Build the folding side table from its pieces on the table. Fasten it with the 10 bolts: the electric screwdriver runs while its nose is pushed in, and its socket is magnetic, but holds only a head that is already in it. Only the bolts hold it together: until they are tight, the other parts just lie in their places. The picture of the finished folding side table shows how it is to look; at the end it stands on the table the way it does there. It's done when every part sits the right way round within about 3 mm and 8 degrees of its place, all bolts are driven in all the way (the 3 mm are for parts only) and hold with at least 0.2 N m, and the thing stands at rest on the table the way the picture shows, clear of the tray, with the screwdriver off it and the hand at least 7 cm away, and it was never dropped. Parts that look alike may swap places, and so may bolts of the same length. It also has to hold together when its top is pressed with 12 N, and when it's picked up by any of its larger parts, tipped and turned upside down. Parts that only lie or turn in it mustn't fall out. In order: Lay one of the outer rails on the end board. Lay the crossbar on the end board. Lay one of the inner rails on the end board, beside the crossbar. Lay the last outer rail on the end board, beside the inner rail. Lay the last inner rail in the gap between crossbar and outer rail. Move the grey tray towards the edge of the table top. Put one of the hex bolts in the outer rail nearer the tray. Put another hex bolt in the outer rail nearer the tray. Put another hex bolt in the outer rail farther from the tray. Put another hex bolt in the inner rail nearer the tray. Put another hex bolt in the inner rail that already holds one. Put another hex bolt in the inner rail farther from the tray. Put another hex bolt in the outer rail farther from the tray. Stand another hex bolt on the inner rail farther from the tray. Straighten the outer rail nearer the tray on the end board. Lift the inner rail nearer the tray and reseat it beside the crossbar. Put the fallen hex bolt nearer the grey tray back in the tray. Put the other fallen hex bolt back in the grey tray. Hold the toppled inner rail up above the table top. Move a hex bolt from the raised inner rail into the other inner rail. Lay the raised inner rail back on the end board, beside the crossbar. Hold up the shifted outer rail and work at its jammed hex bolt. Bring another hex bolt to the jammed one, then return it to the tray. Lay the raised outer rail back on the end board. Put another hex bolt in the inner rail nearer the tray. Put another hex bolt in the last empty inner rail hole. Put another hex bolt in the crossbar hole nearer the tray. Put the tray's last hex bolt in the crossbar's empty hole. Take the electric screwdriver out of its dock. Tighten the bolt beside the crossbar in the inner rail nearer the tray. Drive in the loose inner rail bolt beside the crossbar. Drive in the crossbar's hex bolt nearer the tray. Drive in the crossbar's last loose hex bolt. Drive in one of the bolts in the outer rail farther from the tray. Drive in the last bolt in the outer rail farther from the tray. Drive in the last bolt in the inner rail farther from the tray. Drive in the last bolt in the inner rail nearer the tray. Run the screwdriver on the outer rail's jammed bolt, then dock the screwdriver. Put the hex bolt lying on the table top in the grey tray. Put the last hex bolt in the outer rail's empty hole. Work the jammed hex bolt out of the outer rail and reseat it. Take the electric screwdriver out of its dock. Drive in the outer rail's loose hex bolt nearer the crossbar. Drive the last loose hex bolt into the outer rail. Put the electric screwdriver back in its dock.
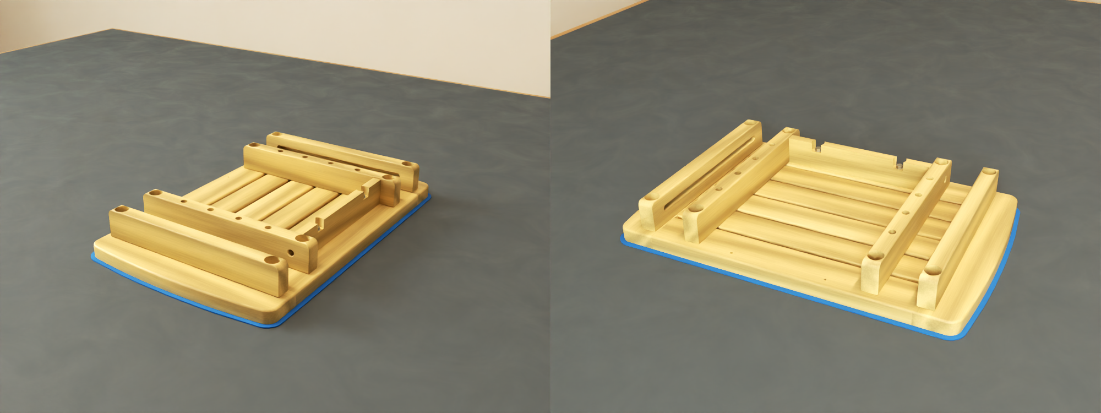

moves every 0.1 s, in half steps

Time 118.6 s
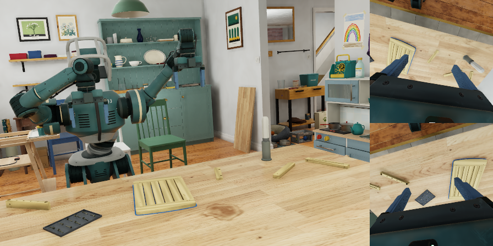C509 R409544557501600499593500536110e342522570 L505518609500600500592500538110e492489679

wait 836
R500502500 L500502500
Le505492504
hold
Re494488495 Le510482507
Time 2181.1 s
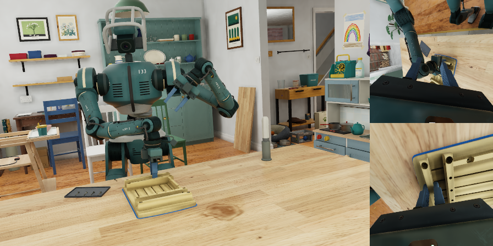C509 R462604565495600498533500406013e401556605 L483536593430571491570570509048e549548645

hold
hold
R500500500501500498514
R500500500501500498511
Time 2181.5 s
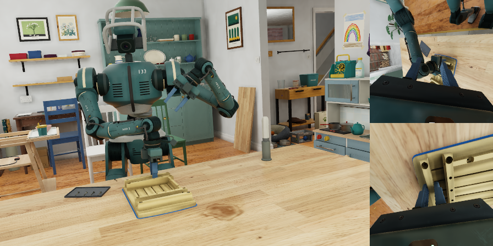C509 R462604565496600499533500406020e401556605 L483536593430571491570570509048e549548645

hold
hold
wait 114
R500496500 L500500500500500497463
R500482500 L503500500501500488500
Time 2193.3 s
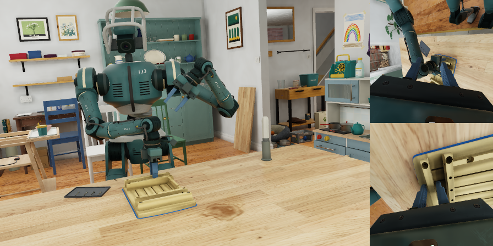C509 R462603565496600499533500406024e401556605 L483536593432572491572569509048e549548645

R498460503 L504500501502500484500e509472484
R485436506501500496500 L503500500501500488500
R470420510502500491500
R452416514502500484500e435502483
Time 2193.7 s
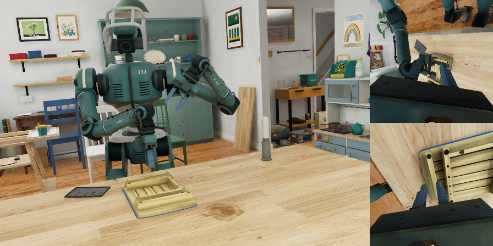C509 R458588566501600499533498406024e397556603 L484536593437577492576564510040e551544643

R439418517503500480500e408494475
R433422519504500475500e392484471
R430424522505500474500e385476476
R429428524507500475500e382468483
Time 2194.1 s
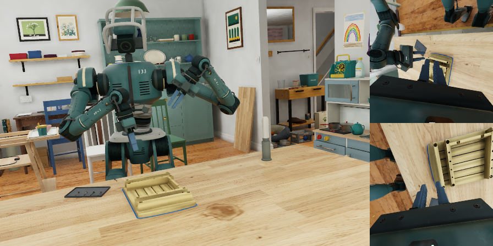C509 R444571570520598501533494406024e375553597 L484535593437577492576564510011e551544643

R425430526505500476500e379460491
R425434523505500474500e376454501
R426434524505500474500e385462516
R423434525505500474500
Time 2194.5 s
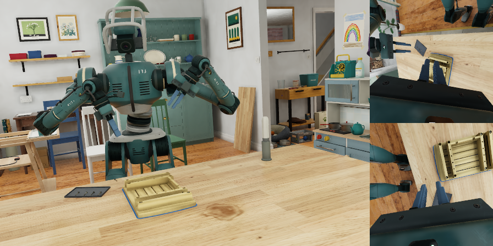C509 R428557576538593503531490406024e349545598 L484536593437577492576564510011e551544643

R422434526505500474500
R419436527505498474500
R419438524505498474500
R424442520504500475500
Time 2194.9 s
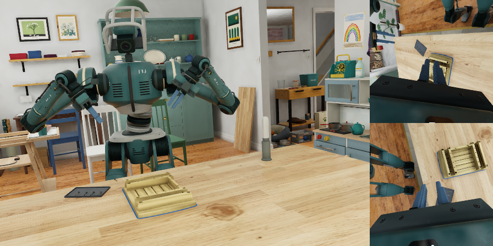C509 R410544581555584505530487405024e331543608 L484536593437577492576564510011e551544643

R434450518504500478500
R450462512505500484500
R467476507503500490500
R485488504
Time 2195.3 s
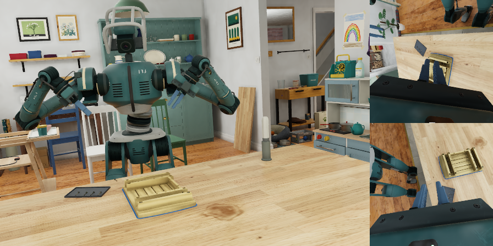C509 R401536583563577507528486405024e321541616 L484536593437577492576564510011e551544643

hold
R500500500
hold
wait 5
B500500495
